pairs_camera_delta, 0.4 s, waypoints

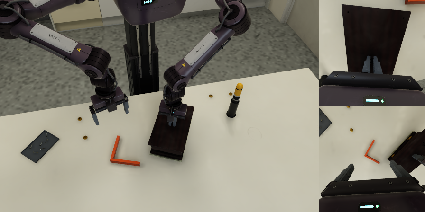R -184 38 1068, 1 64 77, 89 -36 29, 110. L 58 75 1229, 1 64 77, -97 -19 17, 8. Base. Camera 1100, -1 -64 -77

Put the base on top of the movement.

R: position x=+0 y=+0 z=+0 rotation rx=+0.0 ry=+0.0 rz=+0.0 | L: position x=+1 y=+3 z=+3 grip=-8 | base forward=+0 left=+0 turn_left=+0.0
